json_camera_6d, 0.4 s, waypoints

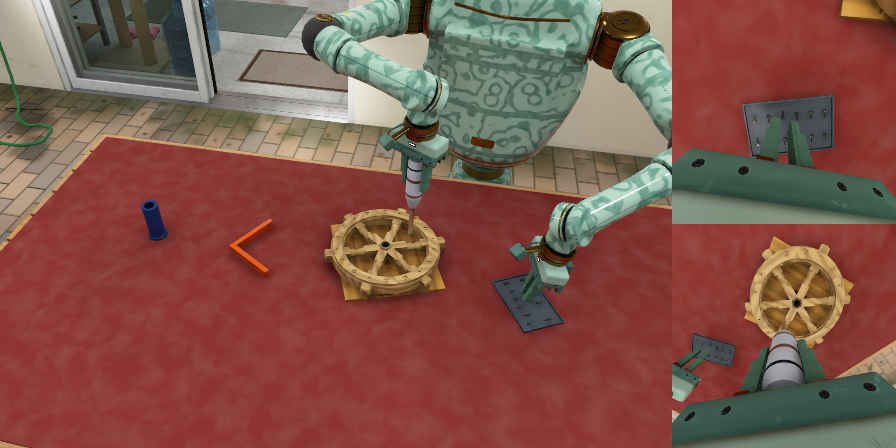R 169 -91 1200, 1 74 67, -74 -45 51, 37. L 412 148 1208, -17 71 68, 4 -69 73, 12. Base. Camera 985, -1 -73 -68
{"right": {"position": [0.169, -0.091, 1.200], "rotation": [-0.677, 0.498, -0.542, -0.736, -0.448, 0.508], "gripper": 0.037}, "left": {"position": [0.412, 0.148, 1.208], "rotation": [-0.984, -0.155, -0.089, 0.043, -0.687, 0.725], "gripper": 0.012}, "base": [0.000, 0.000, 0.000]}

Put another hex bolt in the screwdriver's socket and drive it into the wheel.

{"right": {"position": [0.075, -0.096, 1.215], "rotation": [-0.678, 0.498, -0.540, -0.735, -0.451, 0.506], "gripper": 0.027}, "left": {"position": [0.425, 0.172, 1.202], "rotation": [-0.985, 0.171, -0.021, -0.133, -0.677, 0.724], "gripper": 0.012}, "base": [0.000, 0.000, 0.000]}
